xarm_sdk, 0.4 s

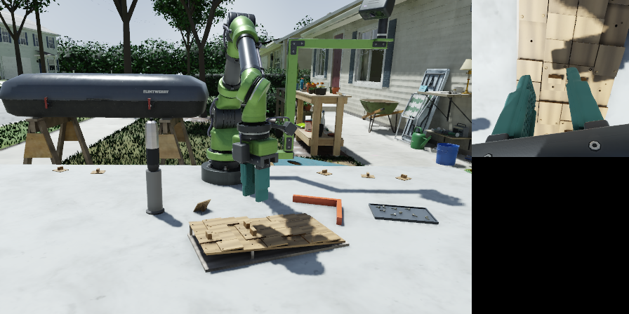R 443 65 105, -2 4 -100, 82 58 0, 34. Camera 1157 4 359, -97 2 -24, 2 100 1
arm.set_servo_cartesian([442.8, 64.8, 104.9, 179.8, -2.8, 125.3])
arm.set_gripper_position(309)

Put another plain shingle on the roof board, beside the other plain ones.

arm.set_servo_cartesian([380.8, 142.5, 107.9, 180.2, -5.5, 137.4])
